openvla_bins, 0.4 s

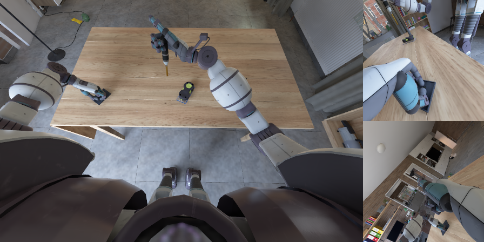R -139 -301 493, -93 33 -19, -37 -86 34, 0, tips 84 117 98, 32 53 86, 7 50 81. L -574 -154 857, 5 48 88, -100 7 2, 0, tips 24 -44 133, 27 -73 135, 9 -55 93. Base. Camera 1504, 0 -36 -93

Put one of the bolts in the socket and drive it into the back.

128 128 128 128 128 128 0 128 128 128 128 128 128 128 128 128 128 129 130 128 128 128 1 128 125 128 128 131 128 128 128 128 128 128 128
